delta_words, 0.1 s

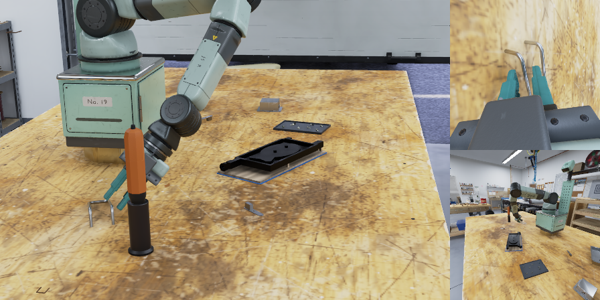R -241 532 1372, -62 70 -34, -75 -66 1, 24. Camera 570, -1 30 95, 100 2 0

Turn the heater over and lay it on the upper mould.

R left 3 down 4 near 2 tipaway 0
